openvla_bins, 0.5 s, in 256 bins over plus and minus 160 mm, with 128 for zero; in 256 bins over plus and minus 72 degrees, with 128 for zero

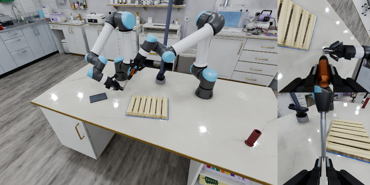R -154 -37 1228, 79 43 44, 12 60 -79, 10. L -41 -176 1141, -48 74 47, -87 -32 -38, 29. Camera 805, -3 -80 -60

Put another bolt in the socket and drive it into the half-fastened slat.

124 126 126 128 128 128 30 128 128 128 128 128 128 30
